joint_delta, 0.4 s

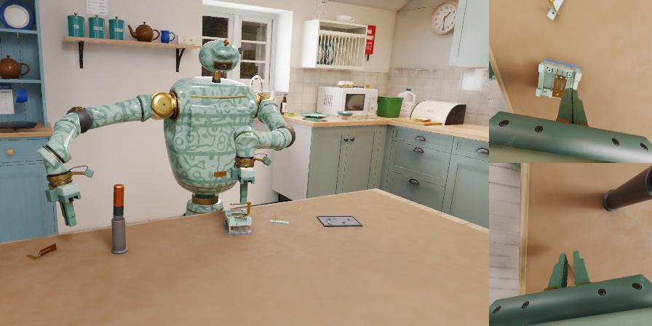R joints 23 83 -24 72 122 -90 -102, 399 -622 81, 8 14 -99, 93 35 12, 12. L joints 81 -9 -74 62 105 -119 0, 512 -86 116, 0 0 -100, 95 -30 0, 0. Torso joints 276. Base. Camera 1618 -724 549, -84 49 -23, 49 87 4

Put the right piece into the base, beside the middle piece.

R595416508387369416342500 L500500500500501500500500 B500500500
